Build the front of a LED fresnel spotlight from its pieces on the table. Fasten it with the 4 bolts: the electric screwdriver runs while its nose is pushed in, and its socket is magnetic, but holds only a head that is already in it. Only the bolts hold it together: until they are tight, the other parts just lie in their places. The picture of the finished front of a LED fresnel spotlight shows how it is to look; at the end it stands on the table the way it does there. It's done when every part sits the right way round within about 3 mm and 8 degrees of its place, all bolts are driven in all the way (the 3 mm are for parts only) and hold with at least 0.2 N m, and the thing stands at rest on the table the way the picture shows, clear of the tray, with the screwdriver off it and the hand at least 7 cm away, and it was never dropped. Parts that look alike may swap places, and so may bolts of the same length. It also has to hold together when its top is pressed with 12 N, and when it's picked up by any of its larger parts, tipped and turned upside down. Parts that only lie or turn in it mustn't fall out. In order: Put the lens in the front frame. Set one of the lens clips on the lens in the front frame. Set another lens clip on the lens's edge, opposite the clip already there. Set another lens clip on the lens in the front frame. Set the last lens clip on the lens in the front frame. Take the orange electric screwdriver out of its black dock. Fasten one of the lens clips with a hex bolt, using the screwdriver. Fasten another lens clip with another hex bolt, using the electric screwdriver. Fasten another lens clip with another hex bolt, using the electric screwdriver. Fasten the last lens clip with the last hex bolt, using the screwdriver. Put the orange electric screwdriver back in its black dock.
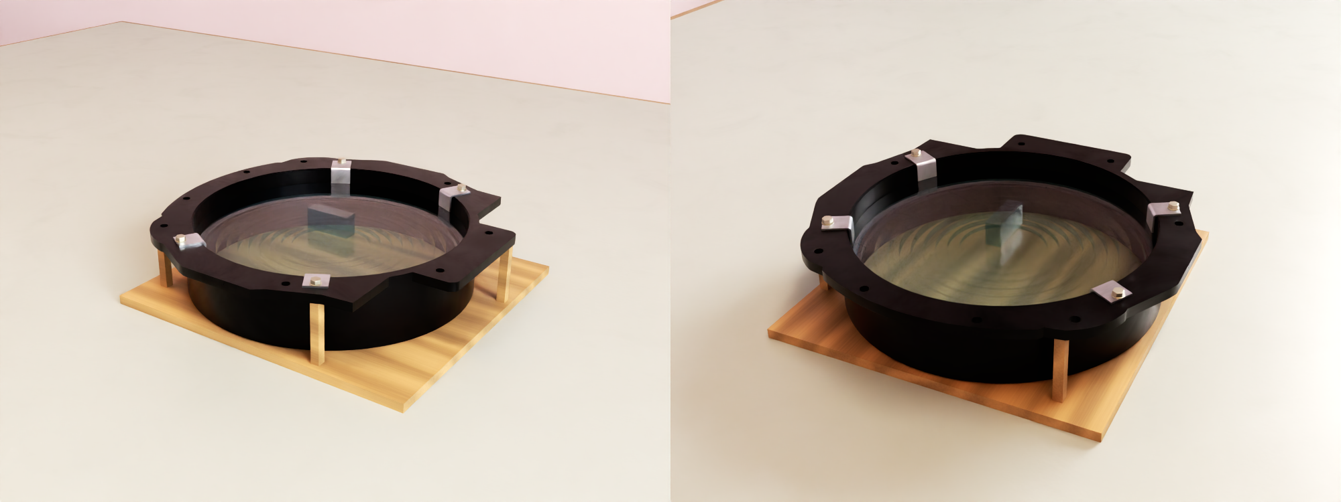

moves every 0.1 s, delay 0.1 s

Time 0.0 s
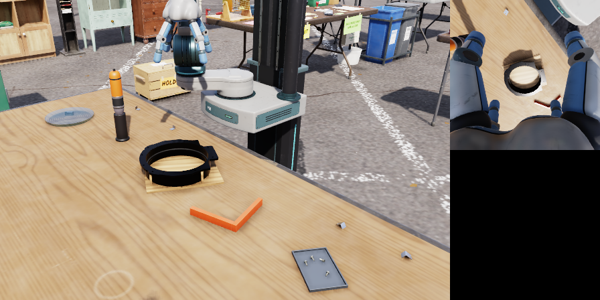C528 R469576552500600500566500425161t500407658i593500658m500593658r407500658e467523623

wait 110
R500499500
R500495500e500495500
R500487500e500486500
R500479500e500478500
R500474500e500473500
R500472500e500471500
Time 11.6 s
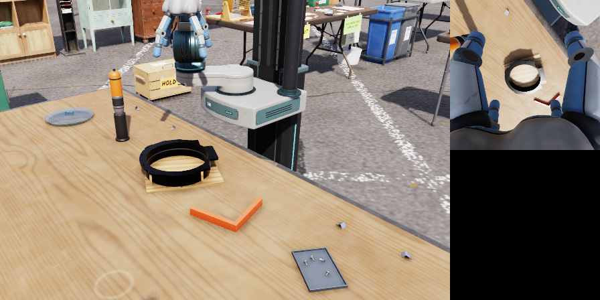C528 R469570552500600500566500425161t500407658i593500658m500593658r407500658e467518622

R500473501e500470501
R500477500e500472501
R500483499e499476501
R500491500
hold
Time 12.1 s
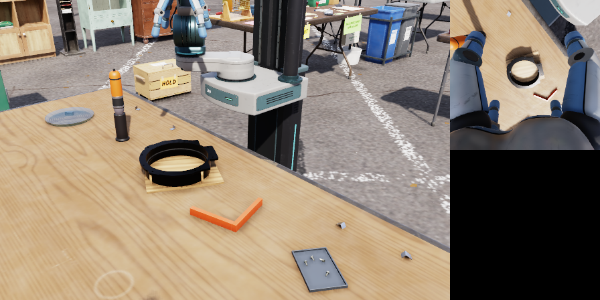C528 R469557552500600500566500425161t500407658i593500658m500593658r407500658e467505622

hold
hold
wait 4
Rt500502500i498500500m500498500r502500500
R492500504500504500500t500512500i488500500m500488500r512500500
R481500509500509500500
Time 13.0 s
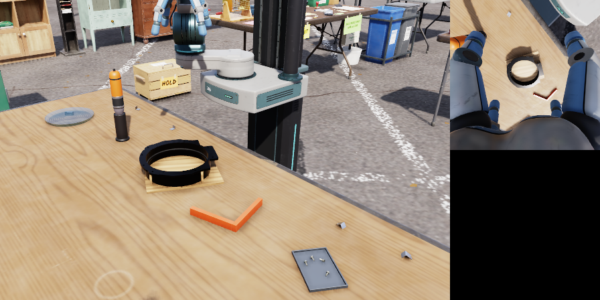C528 R469557552500600500566500425161t500407658i593500658m500593658r407500658e467504623

R469499515500515500500t500511499i489500499m500489499r511500499
R462500519500519500500t500511499i490500499m500490499r510500499
R457500521500521500500t500512500i489500500m500489500r511500500
R454500522500521500500t500513500i488500500m500488500r512500500
R454500523500521500500t500513500i488500500m500488500r512500500
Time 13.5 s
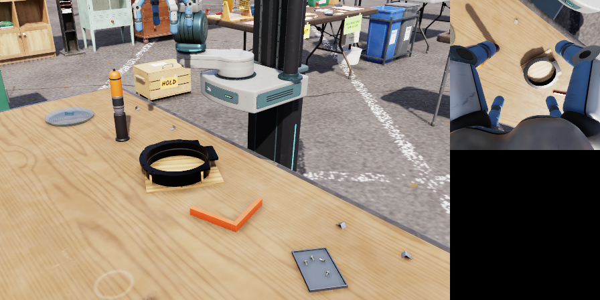C528 R455557558500600500546500411133t500425657i577500657m500577657r423500657e468504629

R455500524500521501500t500512500i488500500m500488500r512500500e504497503
R456500524500521501500t500512500i488500500m500488500r512500500
R456501522500521500500t500512500i488500500m500488500r512500500
R455501522500521500500t500512500i488500500m500488500r512500500
R454501522500522501500t500512500i488500500m500488500r512500500
